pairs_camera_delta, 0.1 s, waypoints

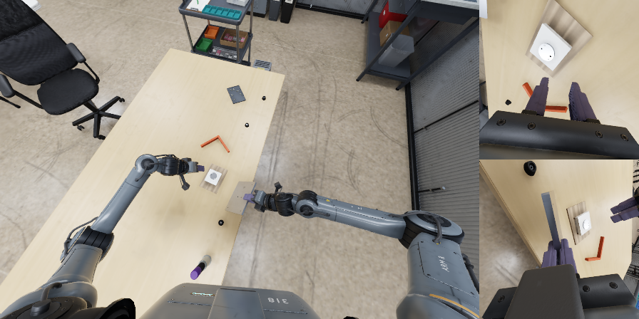R 37 182 755, -65 7 76, -64 -60 -49, 9. L -214 51 830, 31 11 94, -95 13 30, 36. Base. Camera 906, 0 -36 -93

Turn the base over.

R: position x=+8 y=+14 z=+29 rotation rx=+7.3 ry=-13.9 rz=+3.6 grip=-9 | L: position x=+0 y=-1 z=+0 rotation rx=-0.2 ry=-0.1 rz=+0.0 grip=-1 | base forward=+0 left=+0 turn_left=+0.0
